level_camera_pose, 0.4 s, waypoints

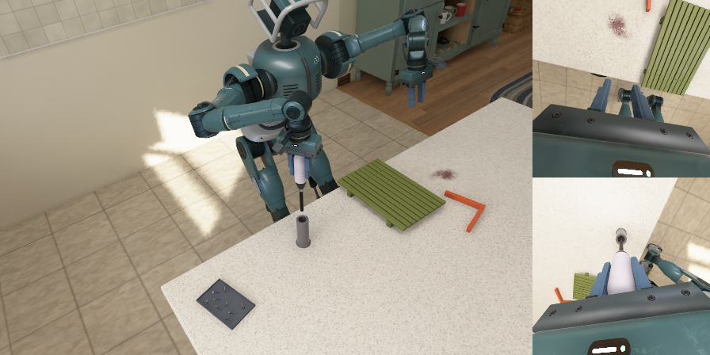R 33 713 875, 0 100 0, -90 0 43, 33. L 466 748 1266, 10 99 -14, -82 0 -57, 36. Base. Camera 1010, -5 64 77, 100 9 0
R508678469500600500410500543033 L616687567510599486418500443036 B500500500

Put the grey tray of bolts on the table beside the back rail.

R538677493500600500435500576000
